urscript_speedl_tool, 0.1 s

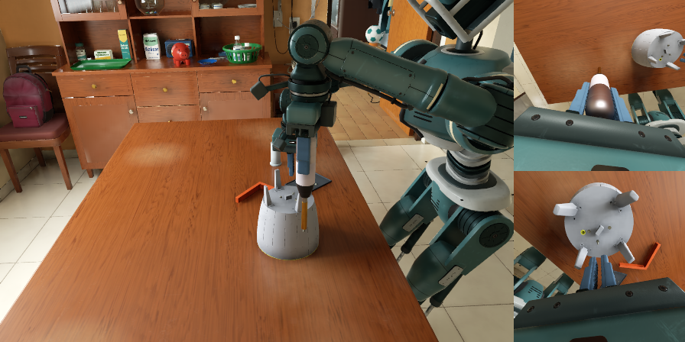R 92 506 918, 4 99 11, -95 1 30, 8. L 82 319 614, 1 100 0, 34 0 94, 36. Base. Camera 716, -1 48 88, 100 3 0

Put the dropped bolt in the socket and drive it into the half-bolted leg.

speedl(in_tool([0.016, -0.002, 0.074, -0.02, -0.03, -0.01]), a=5) # right
rq_move(234) # right
speedl(in_tool([0.000, 0.000, 0.000, 0.00, 0.00, 0.00]), a=5) # left
rq_move(254) # left
set_base([0.000, 0.000, 0.00])
